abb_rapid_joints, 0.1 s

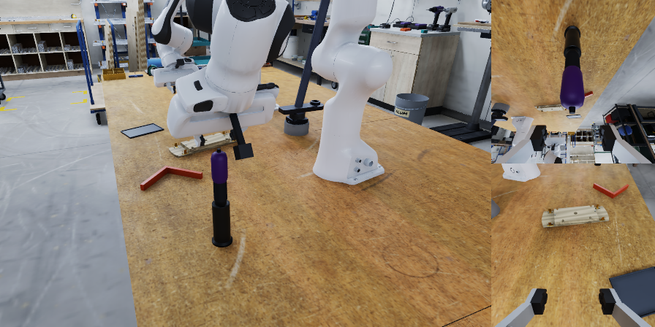R joints -5 -3 0 157 63 58 30, 398 -273 150, -7 76 -65, 100 9 0, 60. L joints -6 2 -27 128 29 68 -133, 503 554 256, 5 -49 -87, 100 8 1, 60. Camera 692 1173 509, -33 -84 -44, -93 37 0
T_ROB_R: MoveAbsJ [-4.9,-2.8,0.3,157.3,62.7,58.2,29.7], vmax, fine, tool0;
T_ROB_R: g_MoveTo 59.7;
T_ROB_L: MoveAbsJ [-6.1,2.1,-26.5,127.8,29.1,67.7,-133.3], vmax, fine, tool0;
T_ROB_L: g_MoveTo 60.4;

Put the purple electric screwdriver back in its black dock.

T_ROB_L: MoveAbsJ [-6.2,0.5,-26.6,126.7,27.9,69.9,-131.7], vmax, fine, tool0;
